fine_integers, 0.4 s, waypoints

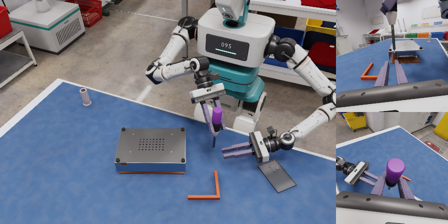R 529 122 270, 46 53 -71, 76 -65 0, 36. L 503 161 105, 55 -82 -17, -83 -56 6, 20. Base. Camera 1268 360 1111, -61 -38 -70, -49 87 -5
52913,12206,26964,-24042,-11046,-9927,3585,50303,16134,10540,18019,-9000,14668,1987,0,0,0

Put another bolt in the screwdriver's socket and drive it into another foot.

54002,3990,27374,-24028,-11044,-9917,36,51719,20232,8991,20831,-5780,10141,1987,-6,6,-2
